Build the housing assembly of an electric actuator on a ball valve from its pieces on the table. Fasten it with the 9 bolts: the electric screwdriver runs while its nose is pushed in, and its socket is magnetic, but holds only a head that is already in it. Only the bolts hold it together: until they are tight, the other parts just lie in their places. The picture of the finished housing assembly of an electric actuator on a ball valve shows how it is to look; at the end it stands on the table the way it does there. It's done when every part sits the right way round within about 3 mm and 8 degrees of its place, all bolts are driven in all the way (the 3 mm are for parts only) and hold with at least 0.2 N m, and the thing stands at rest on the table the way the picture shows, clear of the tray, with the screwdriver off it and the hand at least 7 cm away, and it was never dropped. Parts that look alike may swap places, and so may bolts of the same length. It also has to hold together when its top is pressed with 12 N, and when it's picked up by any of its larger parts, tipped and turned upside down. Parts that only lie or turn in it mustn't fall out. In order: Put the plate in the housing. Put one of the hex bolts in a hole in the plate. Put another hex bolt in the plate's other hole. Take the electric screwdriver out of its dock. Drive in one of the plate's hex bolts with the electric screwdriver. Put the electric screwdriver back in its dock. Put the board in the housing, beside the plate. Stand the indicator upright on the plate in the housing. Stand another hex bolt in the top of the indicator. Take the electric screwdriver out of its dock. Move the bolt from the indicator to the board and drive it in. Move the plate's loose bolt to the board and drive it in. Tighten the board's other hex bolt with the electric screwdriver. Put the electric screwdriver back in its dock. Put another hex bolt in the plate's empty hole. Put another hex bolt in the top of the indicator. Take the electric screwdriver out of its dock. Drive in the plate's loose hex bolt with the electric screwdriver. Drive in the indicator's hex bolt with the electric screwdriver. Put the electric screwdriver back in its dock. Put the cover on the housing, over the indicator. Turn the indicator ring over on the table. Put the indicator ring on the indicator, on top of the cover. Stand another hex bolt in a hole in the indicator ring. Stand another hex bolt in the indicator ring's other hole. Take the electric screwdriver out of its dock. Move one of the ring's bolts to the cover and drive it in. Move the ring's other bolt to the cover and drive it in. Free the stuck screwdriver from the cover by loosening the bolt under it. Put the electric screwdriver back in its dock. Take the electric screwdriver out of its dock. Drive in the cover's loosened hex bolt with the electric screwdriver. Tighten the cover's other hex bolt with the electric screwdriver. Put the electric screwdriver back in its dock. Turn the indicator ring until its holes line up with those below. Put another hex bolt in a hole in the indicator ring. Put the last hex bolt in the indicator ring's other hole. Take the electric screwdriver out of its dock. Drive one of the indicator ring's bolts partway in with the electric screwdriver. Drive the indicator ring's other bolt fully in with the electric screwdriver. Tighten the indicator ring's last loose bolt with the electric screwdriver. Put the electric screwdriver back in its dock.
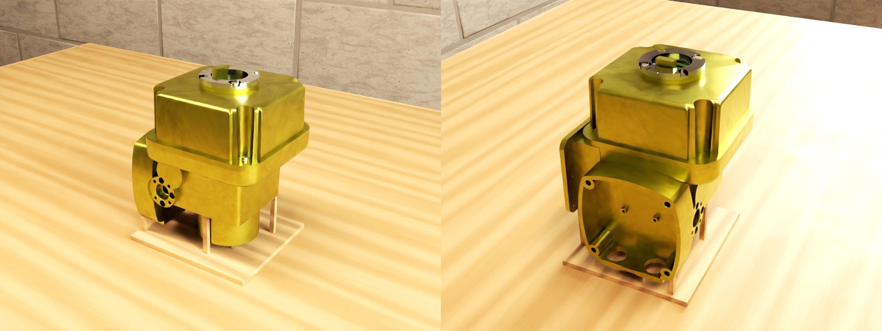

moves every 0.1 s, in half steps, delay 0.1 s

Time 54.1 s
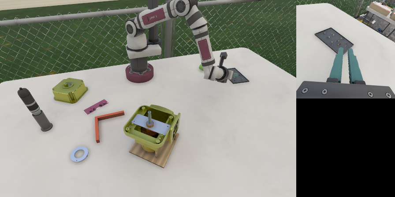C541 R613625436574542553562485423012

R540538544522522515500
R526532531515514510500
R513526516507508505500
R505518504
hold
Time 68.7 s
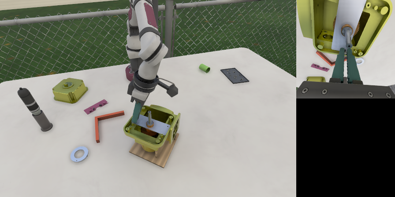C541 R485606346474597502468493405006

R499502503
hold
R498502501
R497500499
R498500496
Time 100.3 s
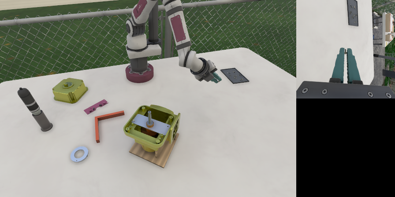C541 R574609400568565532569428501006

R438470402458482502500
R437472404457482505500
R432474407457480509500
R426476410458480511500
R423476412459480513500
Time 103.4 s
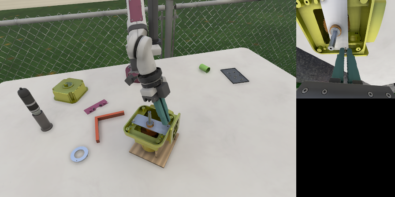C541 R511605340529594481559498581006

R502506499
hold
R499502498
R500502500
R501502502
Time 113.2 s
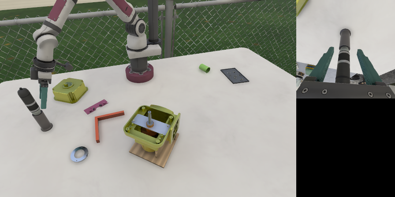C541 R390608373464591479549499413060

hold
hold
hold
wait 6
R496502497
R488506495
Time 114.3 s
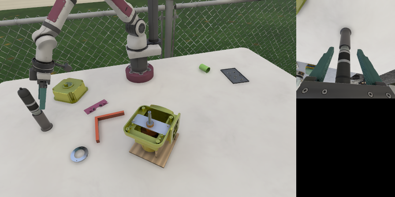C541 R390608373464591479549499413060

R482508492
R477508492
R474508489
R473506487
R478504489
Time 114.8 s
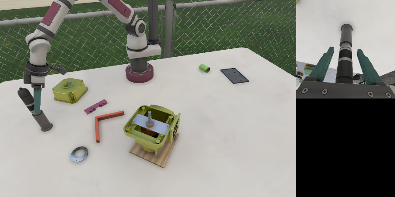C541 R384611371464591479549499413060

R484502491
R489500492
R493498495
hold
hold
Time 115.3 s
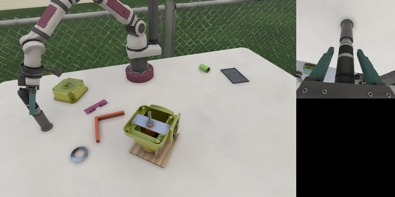C541 R381611369464591479549499413060

R500500500500500500460
R500500500500500500460
R500500500500500500460
hold
R500500500500500500460
R500502500500500500490
R500502500500500500490
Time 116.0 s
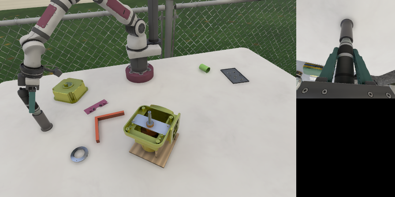C541 R381611369464591478550499413036

R500502500500500500490
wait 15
R500496500
R500492500
R500478500
R500466500
R500454500
R502450499
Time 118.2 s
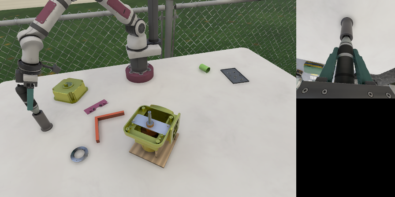C541 R381605369464591478550499413036

R502448499
R501450497
R501450497
R504450498
R514452497500494500500
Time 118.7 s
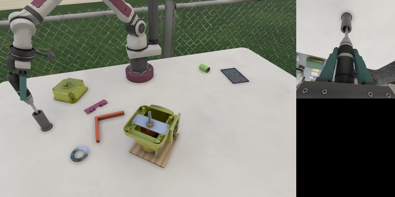C541 R382592368464591478550499413036

R530456493502488499500
R554464487501478497500
R576472481501470497500
R595478478504462498500
R604480473504458498500
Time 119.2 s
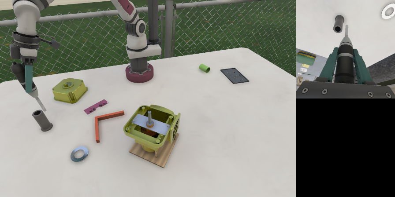C541 R398583365470591472567500426036

R607480471503456496500
R607480471503456496500
R606480472503456496500
R607480471501456497500
R607480471501456497500
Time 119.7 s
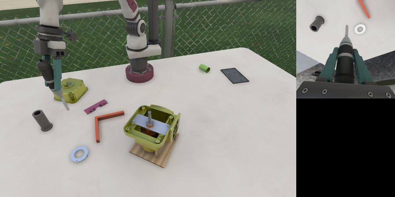C541 R426578357484592465590500457036

R607480471501454497500
R607480471499454498500
R607480471499454498500
R607478474499456498500
R608478476498456496500
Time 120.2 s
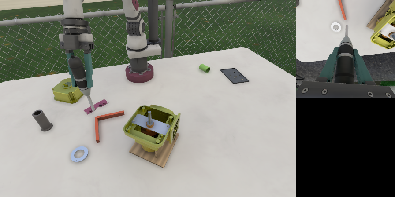C541 R453573350499592461600499496036

R610480477496454497500
R610480477496454497500
R600484478496458497500
R585492481496464497500
R560502486496474497500
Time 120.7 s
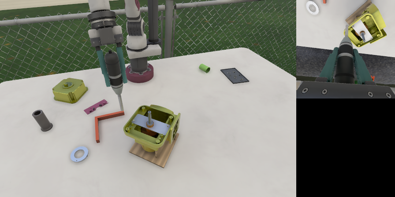C541 R480569345515591462594499533036

R538508491496484497500
R518510495497492499500
R506508499
hold
R498502501
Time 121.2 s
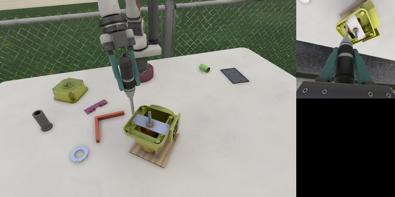C541 R485571344518590461592499540036

hold
R500498500
hold
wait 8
R500500500
R500506500
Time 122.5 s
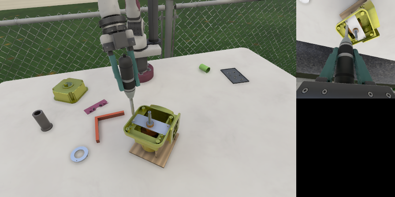C541 R485571344518590461592499540036

R500510500
R498510501
R498510501
R498510501
R500510500
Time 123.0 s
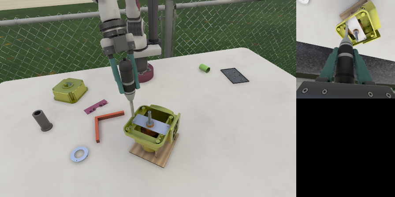C541 R485574344518590461592499540036

R500508500
R499508498
R499508498
R500506500
R500504500
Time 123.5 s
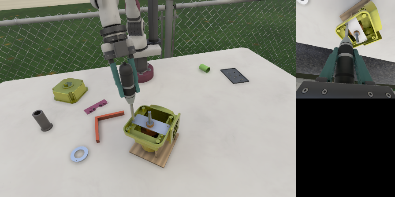C541 R484577343518590461592499540036

R500504500
R500504500
R499502503
R499502503
hold
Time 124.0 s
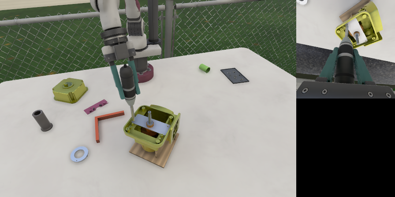C541 R484578344518590461592499540036

R500502500
R500504500
R500504500
R500506500
hold
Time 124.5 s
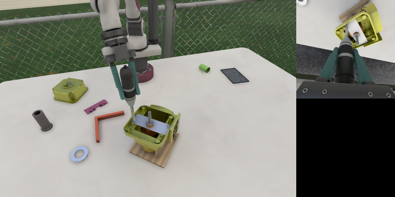C541 R484579344518590461592499540036

R499506498
hold
hold
R500506500
hold
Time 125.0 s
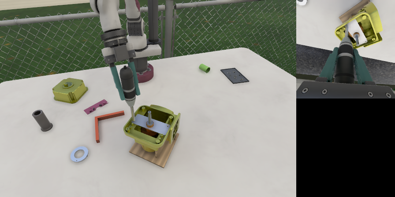C541 R484579344518590462592498540036

hold
R499506498
R499508498
hold
R500508500
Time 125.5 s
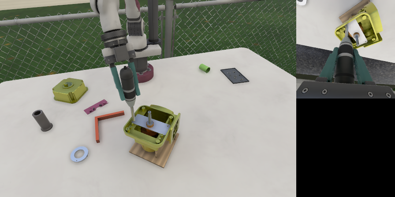C541 R484580344519590462592498540036

hold
hold
hold
hold
hold
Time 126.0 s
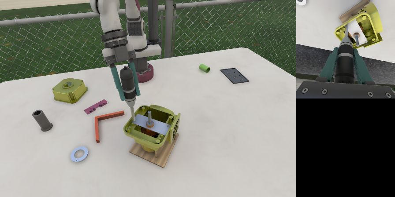C541 R484580344518590461592498540036

hold
hold
R499508498
hold
hold
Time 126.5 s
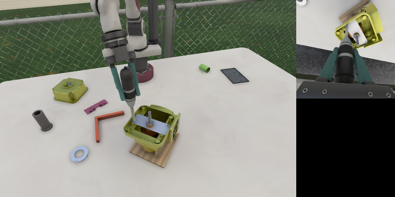C541 R484580344519590462592498540036

hold
hold
R500506500
R500508500
hold
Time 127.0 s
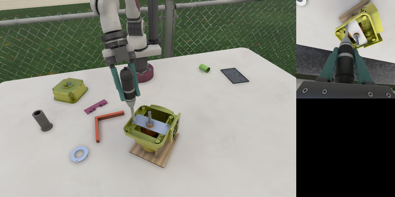C541 R484580344518590461592498540036

hold
hold
hold
R499508498
hold
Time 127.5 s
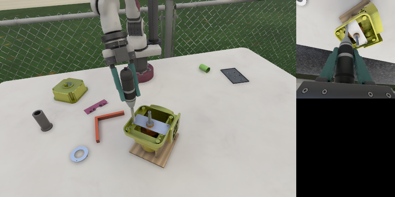C541 R484580344518590461592498540036

hold
R500506500
hold
hold
hold
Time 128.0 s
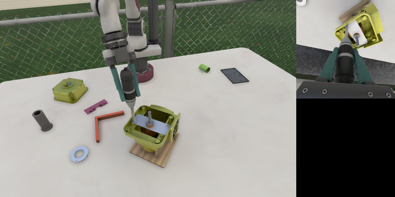C541 R484581344518590461592498540036

hold
hold
hold
hold
R499506498500500500500
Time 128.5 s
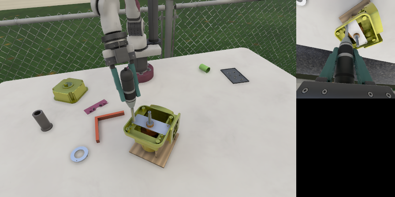C541 R485581344519590462591499541036

hold
hold
hold
hold
hold
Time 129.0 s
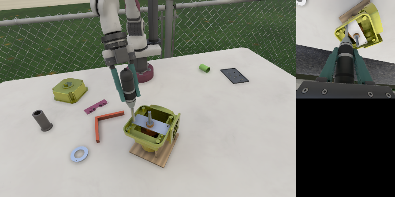C541 R484581344519590462591498540036

hold
hold
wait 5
R500502500
R500498500
R500490500
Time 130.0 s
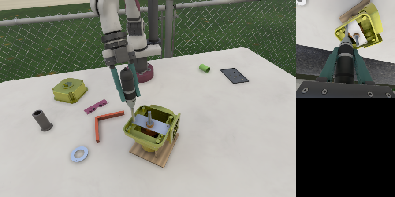C541 R484580344519590462591498540036

R500480500
R488466502500506500500
R472458506500512500500
R449462511503520501500
R424468516503528501500
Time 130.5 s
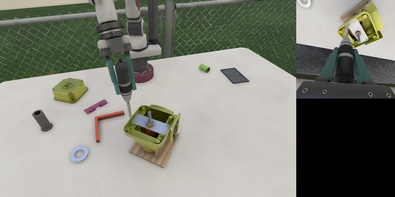C541 R479573345515591461594498533036

R407478521503536501500
R397488524503542501500
R392500524504546503500
R392504527504546503500
R392508527503544501500
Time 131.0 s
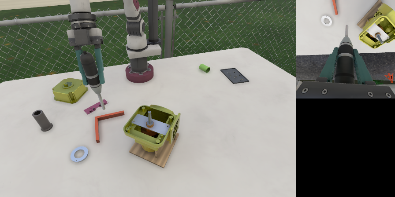C541 R453571351501592460600498497036

R393512529503544501500
R394516528501546502500
R393516529501546502500
R391514529501546502500
R390514528499544503500
